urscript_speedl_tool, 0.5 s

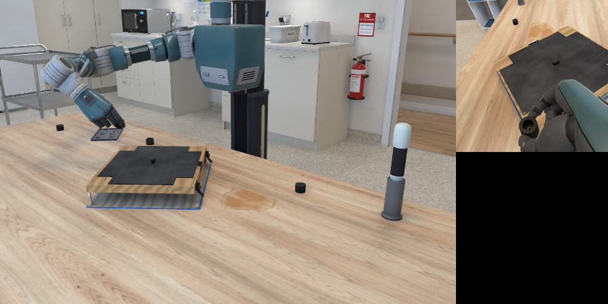R -334 334 1269, 38 74 55, 64 21 -74, 12, tips 15 28 124, 15 66 125, 7 45 63, -10 43 56, -22 42 51. Base. Camera 472, 0 32 95, 100 1 0

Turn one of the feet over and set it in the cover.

speedl(in_tool([-0.042, 0.098, 0.051, -0.15, 0.11, -0.39]), a=5)
rq_move(255)
set_thumb([0.000, 0.000, 0.000])
set_index([0.000, 0.000, 0.000])
set_middle([0.000, 0.000, 0.000])
set_ring([0.000, 0.000, 0.000])
set_little([0.000, 0.000, 0.000])
set_base([0.000, 0.000, 0.000])
